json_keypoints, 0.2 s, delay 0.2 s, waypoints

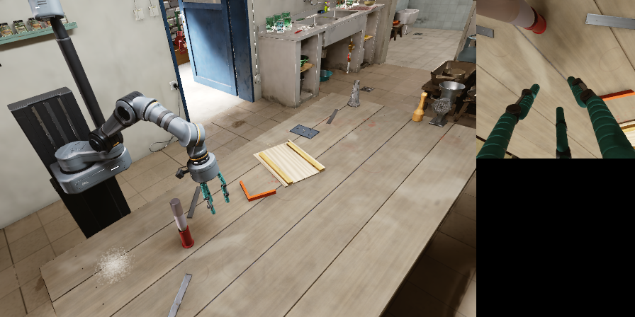R 629 293 914, 12 7 -99, -99 0 -12, 64. Base. Camera 1297 -110 1657, -64 51 -58, 67 73 -10
{"arm": {"points": [614.9, 284.7, 1033.2, 671.0, 293.3, 919.3, 587.2, 293.2, 909.3]}, "base": [0.0, 0.0, 0.000]}

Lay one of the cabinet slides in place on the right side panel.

{"arm": {"points": [638.4, 239.2, 1039.8, 697.6, 246.9, 927.5, 614.2, 252.9, 915.7]}, "base": [0.0, 0.7, 0.000]}
